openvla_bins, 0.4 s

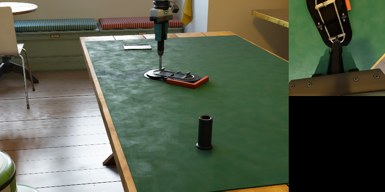R 71 -251 1891, 0 94 33, -68 24 -69, 28. Base. Camera 578, 0 -94 -34

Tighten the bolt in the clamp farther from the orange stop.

128 133 129 128 128 128 0 128 128 128
